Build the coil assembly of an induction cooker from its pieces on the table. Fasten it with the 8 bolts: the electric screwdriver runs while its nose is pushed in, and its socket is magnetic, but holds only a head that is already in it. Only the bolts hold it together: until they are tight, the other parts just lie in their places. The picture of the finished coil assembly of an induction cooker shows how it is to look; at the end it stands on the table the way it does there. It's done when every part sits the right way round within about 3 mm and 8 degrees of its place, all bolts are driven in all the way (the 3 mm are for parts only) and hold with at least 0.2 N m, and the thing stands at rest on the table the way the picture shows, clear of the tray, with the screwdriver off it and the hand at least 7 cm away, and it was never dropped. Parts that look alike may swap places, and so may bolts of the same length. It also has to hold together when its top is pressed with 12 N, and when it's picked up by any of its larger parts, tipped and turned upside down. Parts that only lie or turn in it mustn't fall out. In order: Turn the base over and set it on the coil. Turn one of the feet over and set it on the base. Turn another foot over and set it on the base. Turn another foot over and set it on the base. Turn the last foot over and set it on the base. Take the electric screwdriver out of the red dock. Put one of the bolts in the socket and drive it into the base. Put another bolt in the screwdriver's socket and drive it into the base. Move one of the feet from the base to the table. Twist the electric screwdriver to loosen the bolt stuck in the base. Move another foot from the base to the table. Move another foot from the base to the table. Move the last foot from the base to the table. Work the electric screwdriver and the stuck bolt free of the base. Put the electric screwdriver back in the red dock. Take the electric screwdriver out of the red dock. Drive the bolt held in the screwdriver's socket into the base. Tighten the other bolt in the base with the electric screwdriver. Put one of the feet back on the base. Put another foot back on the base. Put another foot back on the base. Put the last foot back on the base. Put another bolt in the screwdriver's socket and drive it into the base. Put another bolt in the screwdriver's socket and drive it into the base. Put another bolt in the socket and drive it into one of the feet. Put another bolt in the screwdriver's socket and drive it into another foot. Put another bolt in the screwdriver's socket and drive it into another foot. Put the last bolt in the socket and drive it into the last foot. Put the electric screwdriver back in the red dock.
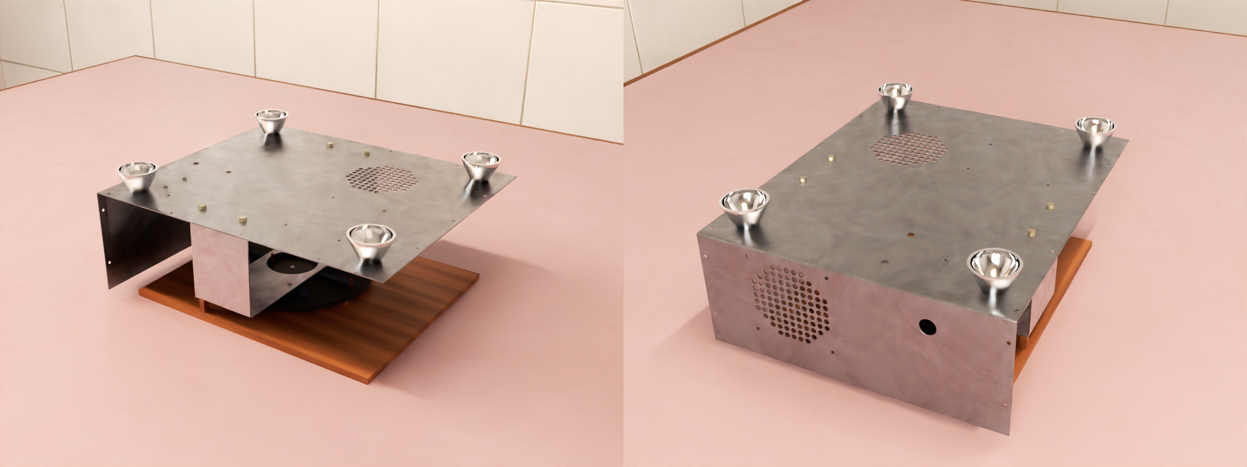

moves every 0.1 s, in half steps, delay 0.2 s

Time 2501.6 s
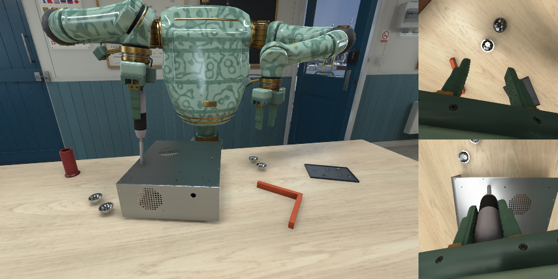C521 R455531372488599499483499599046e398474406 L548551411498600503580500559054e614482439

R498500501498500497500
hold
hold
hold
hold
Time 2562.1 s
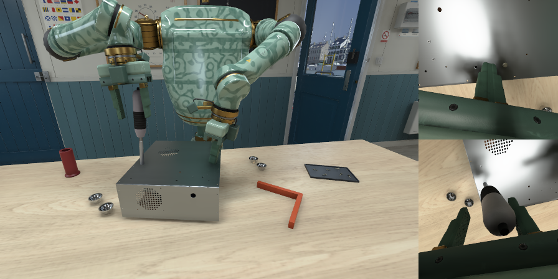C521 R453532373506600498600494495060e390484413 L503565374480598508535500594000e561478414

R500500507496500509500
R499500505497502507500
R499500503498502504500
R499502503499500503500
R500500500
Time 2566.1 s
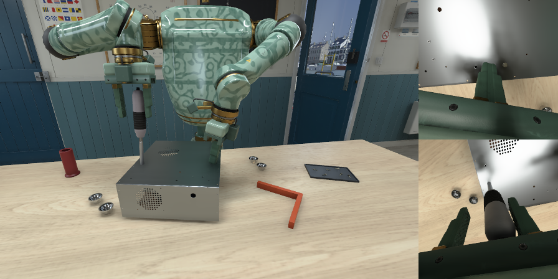C521 R453532374500600494600500494060e390483413 L503565374480598508535500594000e561478414

R505500501498510501500
R511500503498524504500
R513500502496532505500
R512500500496536505500
R507500500497536502500
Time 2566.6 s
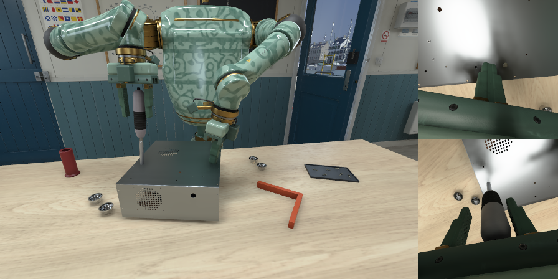C521 R455532375496600492597502475055e392484411 L503565374480598508535500594000e561478414

R503502501497536499500
R500502500498536497500
R499500498498534497500
R499498498499524498500
R500498500500510500500
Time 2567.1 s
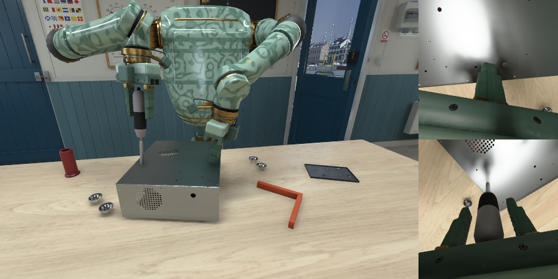C521 R456532375494600492583500445055e394486411 L503565374480598508535500594000e561478414

R500500500
R500500500500500500500
hold
hold
hold
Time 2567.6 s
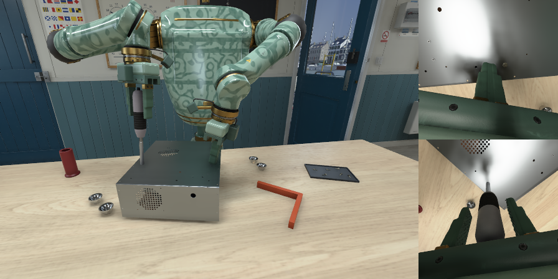C521 R456532375494600492582500443055e394486411 L503565374480598508535500594000e561478414

R499500498500500500481
hold
R500500500
hold
hold
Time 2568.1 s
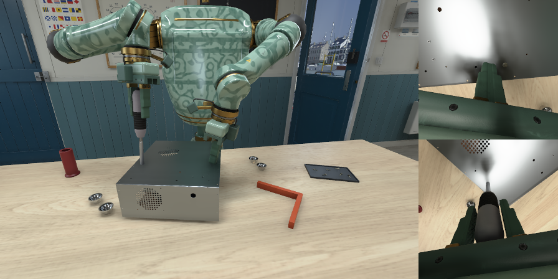C521 R456532375494600492582500443036e394486411 L503565374480598508535500594000e561478414

hold
hold
hold
hold
hold
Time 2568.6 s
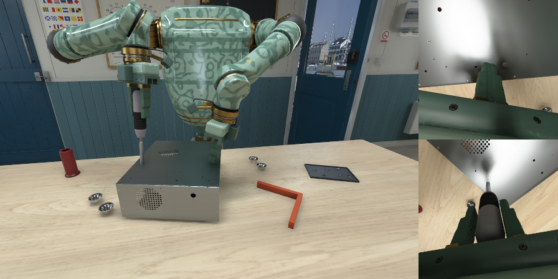C521 R456532375494600492582500443036e394486411 L503565374480598508535500594000e561478414

hold
hold
hold
hold
hold
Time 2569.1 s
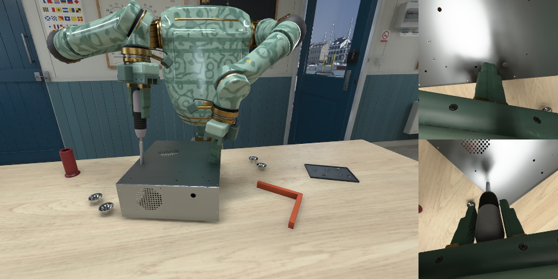C521 R456532375494600492582500443036e394486411 L503565374480598508535500594000e561478414

hold
R499500498500494500500
R495502496502482499500
R492502495503474498500
R495500499503470498500
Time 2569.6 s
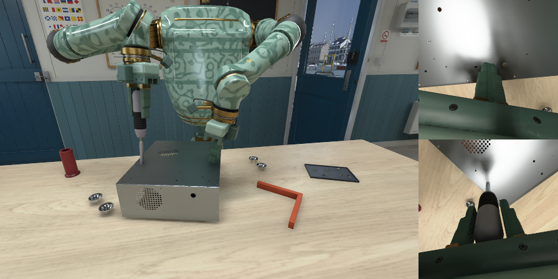C521 R455532375495600492585500448036e393486411 L503565374480598508535500594000e561478414

R497498499500474500500
R500500500500486500500
R502500499500496500500
hold
hold
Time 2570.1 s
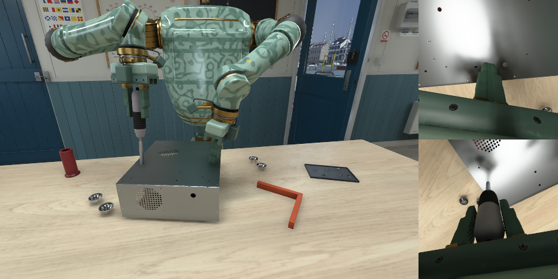C521 R455532374497600493593500464036e392485412 L503565374480598508535500594000e561478414

hold
hold
hold
hold
hold
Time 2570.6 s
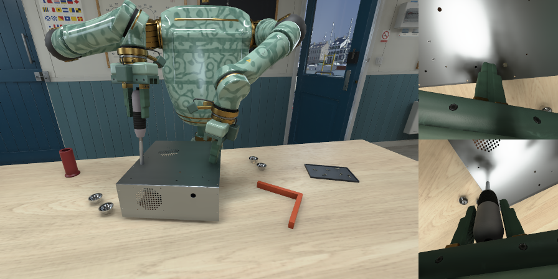C521 R455532374497600492593500464036e392485412 L503565374480598508535500594000e561478414

hold
hold
R498500501500490500500
R498500501502476499500
R497500499502470499500
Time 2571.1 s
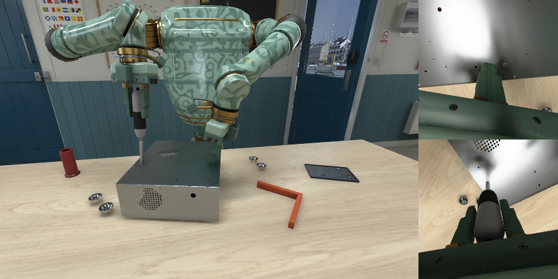C521 R455532375497600492595500470036e392485412 L503565374480598508535500594000e561478414

R496500500500470500500
R498500501500478500500
R500500500500490500500
hold
hold
